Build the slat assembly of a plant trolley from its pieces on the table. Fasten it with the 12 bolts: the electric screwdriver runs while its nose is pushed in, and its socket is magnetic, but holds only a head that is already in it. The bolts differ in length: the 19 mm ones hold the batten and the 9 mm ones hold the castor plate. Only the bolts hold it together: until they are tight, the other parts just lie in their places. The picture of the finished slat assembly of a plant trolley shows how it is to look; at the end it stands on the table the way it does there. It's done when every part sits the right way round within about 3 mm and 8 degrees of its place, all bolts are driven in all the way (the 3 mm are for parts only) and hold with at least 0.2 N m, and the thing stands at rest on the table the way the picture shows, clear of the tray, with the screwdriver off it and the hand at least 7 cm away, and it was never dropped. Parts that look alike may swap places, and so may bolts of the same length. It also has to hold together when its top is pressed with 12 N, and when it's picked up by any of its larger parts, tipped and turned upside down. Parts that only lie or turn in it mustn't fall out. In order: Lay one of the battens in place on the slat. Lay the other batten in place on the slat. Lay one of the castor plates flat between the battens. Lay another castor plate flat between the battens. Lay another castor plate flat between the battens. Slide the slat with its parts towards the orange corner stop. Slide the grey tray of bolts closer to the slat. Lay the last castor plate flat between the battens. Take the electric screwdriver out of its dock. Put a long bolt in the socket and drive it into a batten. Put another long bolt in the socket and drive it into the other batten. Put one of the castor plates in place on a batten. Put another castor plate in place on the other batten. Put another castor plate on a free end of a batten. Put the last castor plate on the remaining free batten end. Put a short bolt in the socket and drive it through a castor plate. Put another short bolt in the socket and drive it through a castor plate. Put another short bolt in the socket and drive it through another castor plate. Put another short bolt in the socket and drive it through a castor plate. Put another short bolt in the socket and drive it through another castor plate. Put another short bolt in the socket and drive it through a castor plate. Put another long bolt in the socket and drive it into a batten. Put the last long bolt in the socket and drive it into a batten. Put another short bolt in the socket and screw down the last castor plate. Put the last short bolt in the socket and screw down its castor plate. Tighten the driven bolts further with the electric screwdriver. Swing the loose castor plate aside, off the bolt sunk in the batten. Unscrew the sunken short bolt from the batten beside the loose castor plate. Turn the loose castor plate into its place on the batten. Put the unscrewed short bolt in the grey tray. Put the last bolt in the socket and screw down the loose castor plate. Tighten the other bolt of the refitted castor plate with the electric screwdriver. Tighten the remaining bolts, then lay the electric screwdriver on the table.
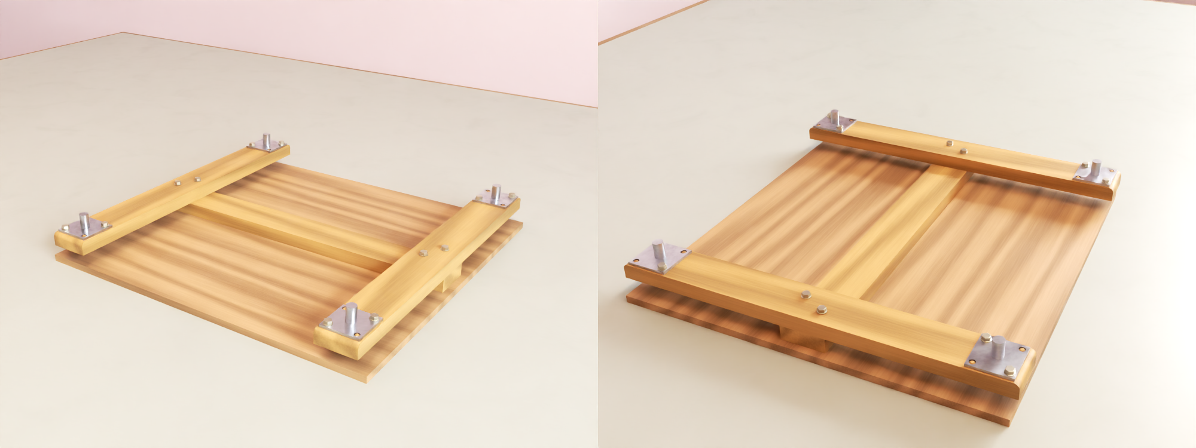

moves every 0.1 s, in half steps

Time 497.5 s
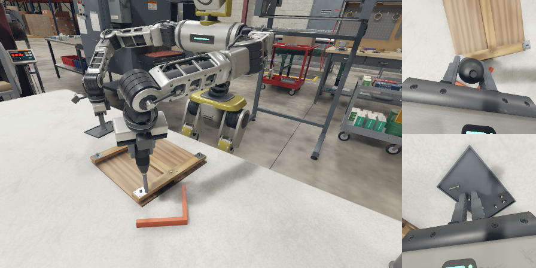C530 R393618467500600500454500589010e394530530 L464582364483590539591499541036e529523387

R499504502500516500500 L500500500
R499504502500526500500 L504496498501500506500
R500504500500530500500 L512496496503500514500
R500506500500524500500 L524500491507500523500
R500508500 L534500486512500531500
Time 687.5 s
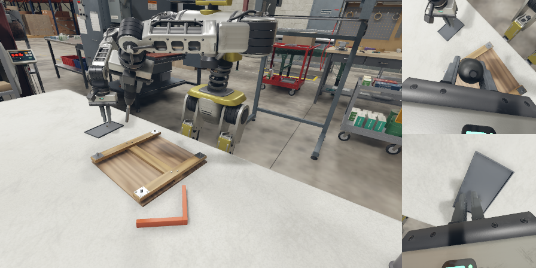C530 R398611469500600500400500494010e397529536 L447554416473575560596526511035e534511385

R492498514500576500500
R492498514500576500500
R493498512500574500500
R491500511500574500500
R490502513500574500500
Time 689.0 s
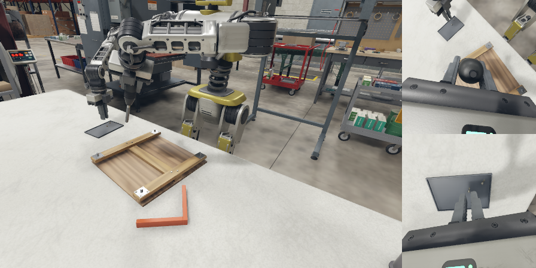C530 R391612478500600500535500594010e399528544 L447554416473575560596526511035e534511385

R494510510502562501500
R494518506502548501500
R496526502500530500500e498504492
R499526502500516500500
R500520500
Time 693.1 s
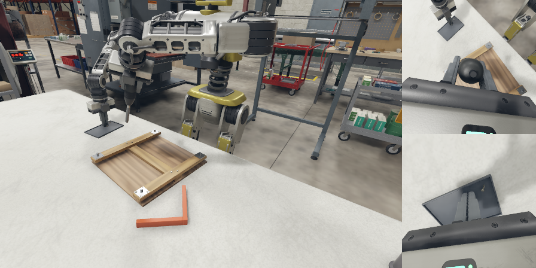C530 R390622480500600500565500576002e399532542 L447554416473575560596526511035e534511385

R502492501
R501480498498500499500
R504466493497500498500
R512458484494500494500
R526458469491498488500
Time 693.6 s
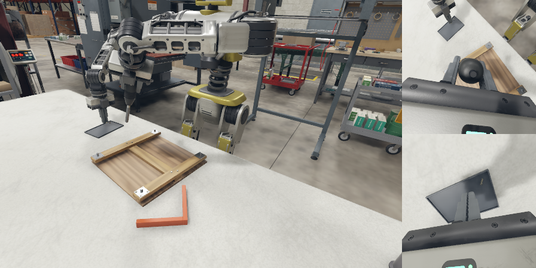C530 R391616478502600498565500576002e399529544 L447554416473575560596526511035e534511385

R537462455488498481500
R548466441482498475500
R554468432480498471500
R554472428478496470500
R553474425477496472500
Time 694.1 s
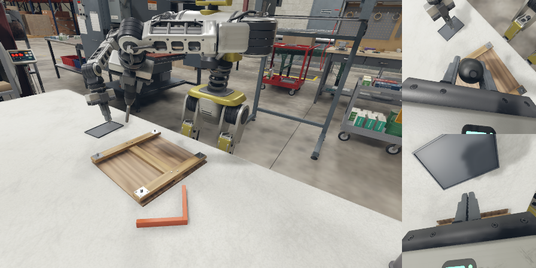C530 R403607462524596483563498578002e398531540 L447554416473575560596526511035e534511385

R557478427477498472500
R558478430477498469500e499518471
R556482431477498469500
R555484430477498472500
R556486429477498472500
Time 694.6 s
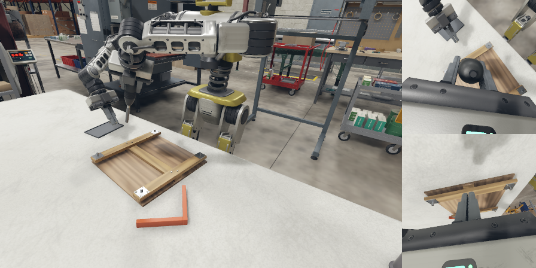C530 R418601443548580465561498579002e398537531 L447554416473575560596526511035e534511385

R556488429477498472500
R554490432475498473500
R549488436478498475500 L500498500
R543482446482500480500
R535478458486500484500
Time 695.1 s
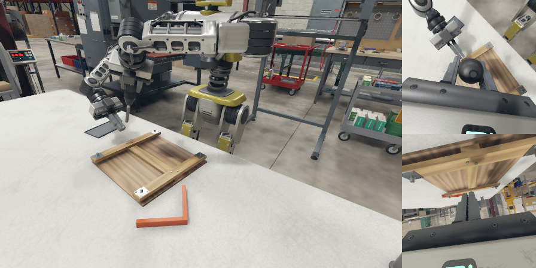C530 R432598426566559453559499581002e403548521 L447554416473575560596526511035e534511385

R524474473492500490500
R517476484496500495500
R510482492
R505490496
R503494499
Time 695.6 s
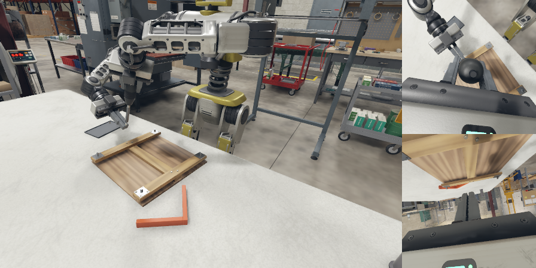C530 R436593421568554450559500581002e403549519 L447554416473575560596526511035e534511385

hold
R499498502
hold
hold
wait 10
L500500500
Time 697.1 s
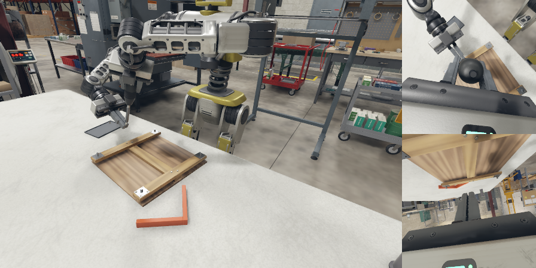C530 R436592421568554450559500581002e403548519 L447554416473575560596526511035e534511385

L499504502
L499508502
L497510501
L497508501500498500500
L497504498503490499500
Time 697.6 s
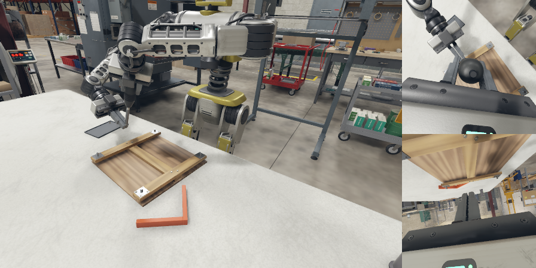C530 R436592421568554450559500581002e403548519 L446557416472575560596526513035e533512386

L498500499508478495500
L498498499511464493500
L499498502512454491500e537490490
L497496501514450490500
L496496500515450488500
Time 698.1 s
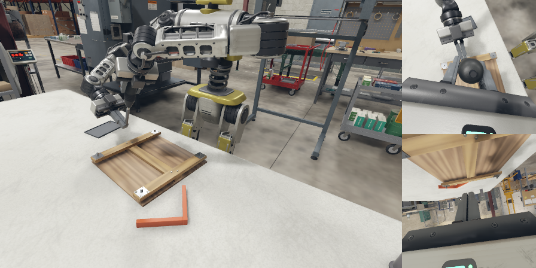C530 R436592421568554450559500581001e403547519 L445556416456572554586515549035e540511384

R500502500 L497500498516452489500
L498498496515452491500e526476495
Re496500500 L499498494516450489500
L498498496516450489500e516462501
L498500496516450489500
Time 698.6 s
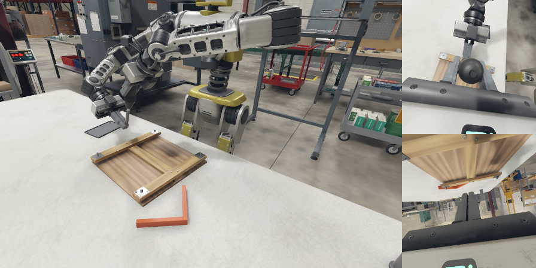C530 R436593421568554450559500581002e403548519 L444557415441570541555499583035e547505383

L498492496514450490500
L500498496515450488500
L499500497512460491500e489440514
L498500499505486496500
L500500500498506499500
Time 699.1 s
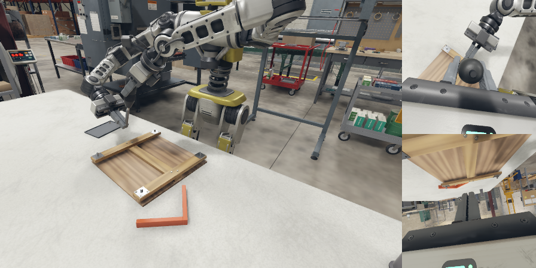C530 R436592421568554450559500581002e403548519 L444556415436571528529488595035e546492385

hold
L502500501499502502500
hold
hold
hold
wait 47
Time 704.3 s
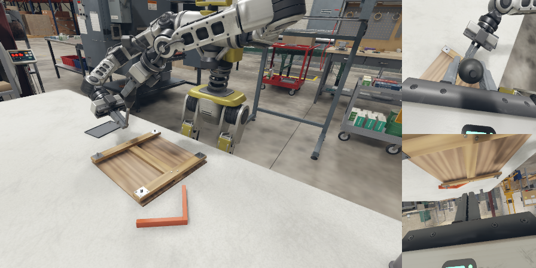C530 R436592421568554450559500581002e403548519 L444557415436571529531489595035e546494384

R500500500500500500515
R500500500500500500511
hold
hold
hold
R495496504 L501496498
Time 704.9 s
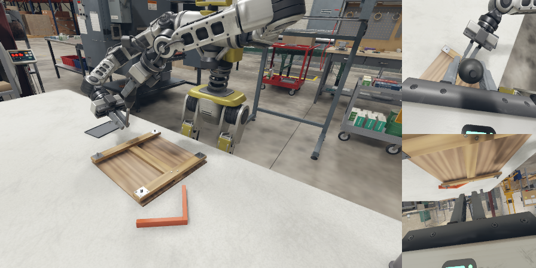C530 R436592421568554450559500581013e403548519 L444557415436571529531489595035e546494384

R489492510 L501494498
R480492521505502503500
R472496534510504506500 L500498500
R464500551517506511500 L491502499498500499500
R458506561522508514500 L479508496496502495500
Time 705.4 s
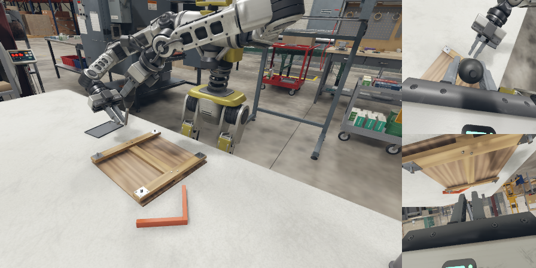C530 R429591430563562453562496579013e400543525 L443557414436572529531490595035e545494385

R455510566527510517500 L461516490493504489500
R452516569531512519500 L446522485490504486500
R455518573532512520500 L432526481486504484500
R454520575531514522500 L425532480484504481500e399512538
R452524574529514522500e497464536 L423536480484504481500
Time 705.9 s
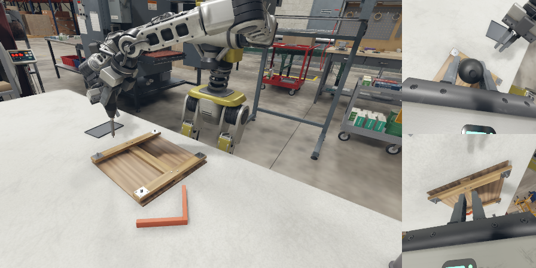C530 R416596449545583467572488568013e398534536 L426565410450584522534495594035e526497390

R450528573529514522500 L426536483484504481500
R451530571527516524500 L441534485488504485500
R453534572527516524500 L457532490490502489500
R455534573525516525500 L476526492
R454534575525518525500 L492522497497500498500
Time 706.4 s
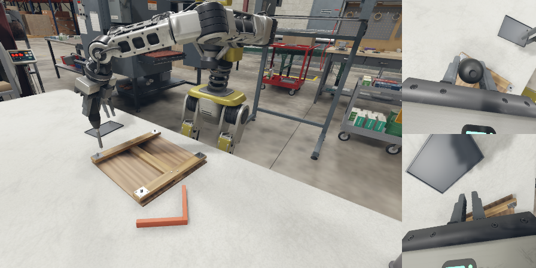C530 R403605469522596484584490554013e398527544 L414573408459590516536499593035e507505402

R454536575524518526500 L499516497
R453536568522516525500 L500508500
R462538558518514520500 L500502500
R473538547516512517500
R483534527509506512500
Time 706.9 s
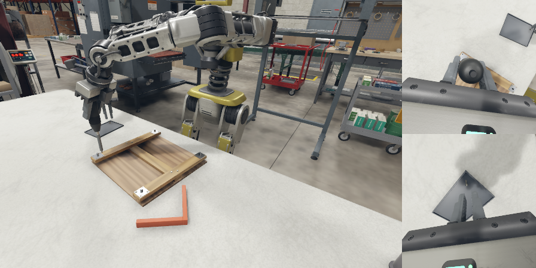C530 R394614484502600499591499541013e400526549 L414575407460590516536500593035e506507402

R493530512503502507500
R496522502501502503500
R500514500
R501506498
hold
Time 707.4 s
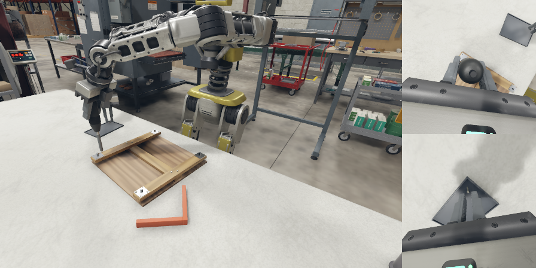C530 R393619485500600500592500540013e400528547 L414575407460590516536500593035e506507402

hold
hold
hold
hold
hold
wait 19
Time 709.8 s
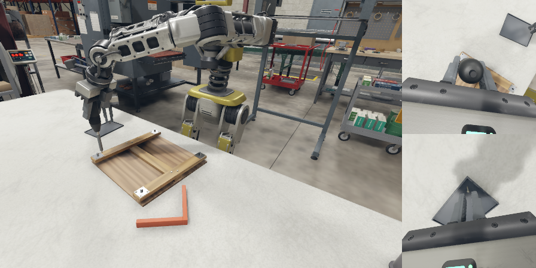C530 R393619485500600500592500540013e400528547 L414575407460590516536500593035e506507402

hold
hold
hold
hold
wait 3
R500504500 L500504500
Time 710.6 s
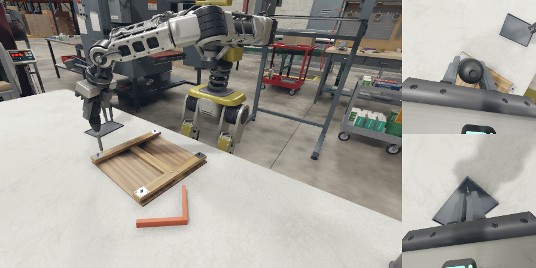C530 R393619485500600500592500540013e400528547 L414575407460590516536500593035e506507402

R499512502 L500514500
R499516502 L500516500
R500514500500498500500 L500512500
R500510500 L500506500
L501504498
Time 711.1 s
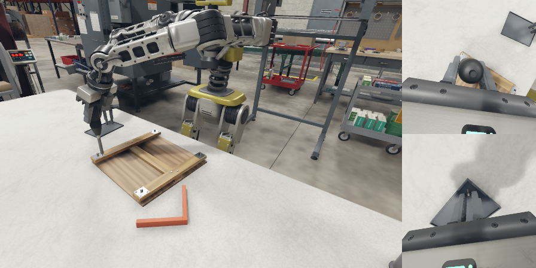C530 R393622485500600500591500541013e400530546 L414579408460590516536500593035e506509402

R502502501 L499502497
R502502501 L498502499
R502502501500500500494
L503500499
R500502500
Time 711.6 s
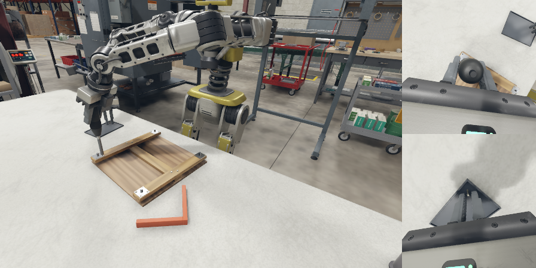C530 R393622485500600500591500541013e400530547 L414580407460590516536500593035e506510402

L501496503
L498496503
L496498500
L499500497
L504498500
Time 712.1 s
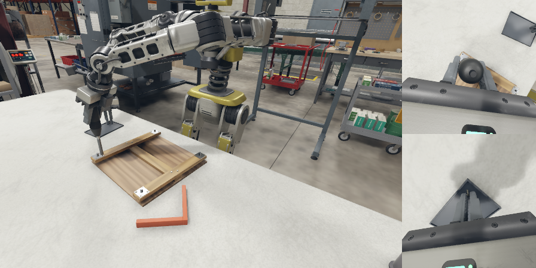C530 R393622485500600500591500541006e400530546 L414579407460590516536500593035e505510403

R502502501500500500497
L500500500
hold
L497500501
hold
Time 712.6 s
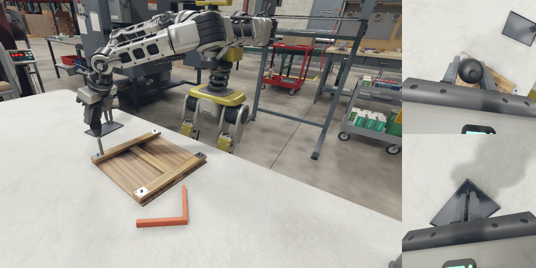C530 R393622485500600500591500541006e400530546 L414580407460590516536500593035e506510402

R499502502501500498506
hold
hold
R500502500
hold
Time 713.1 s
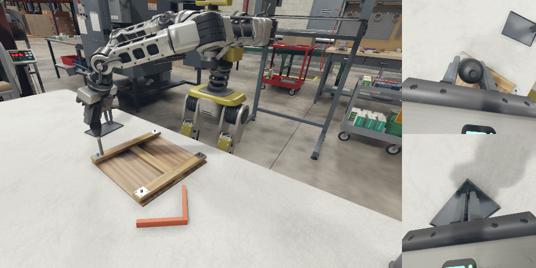C530 R393622485500600500591500541006e400530546 L414580407460590516536500593035e505510403

hold
hold
hold
hold
hold
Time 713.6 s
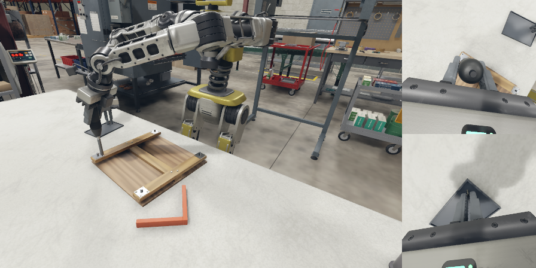C530 R393622485500600500591500541006e400530546 L414580407460590516536500593035e505510403

hold
hold
hold
R500498500 L500500500
R500492500 L500504500
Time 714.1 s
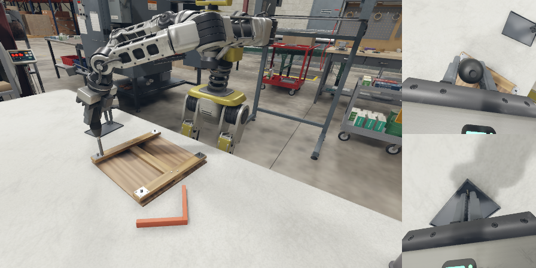C530 R393622485500600500591499541006e400530546 L414580407460590516536500593035e505510403

R502486497500488500500 L500506500
R507486493500472500500 L500508500
R509492489500454500500 L500512500
R510498487500444500500e495498490 L500514500
R508506491500454500500
